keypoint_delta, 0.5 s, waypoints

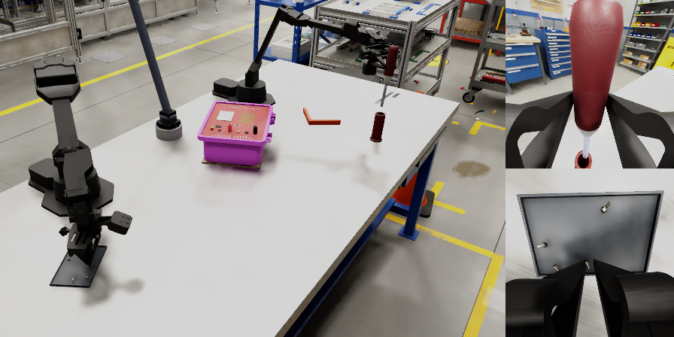R -380 828 908, 0 100 1, 0 -1 100, 9. L 508 562 1653, 23 27 -93, -97 -3 -25, 35. Camera 852, 2 52 86, 100 -3 0

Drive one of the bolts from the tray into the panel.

R500500500500500495500500504 L500498500510500503490499498
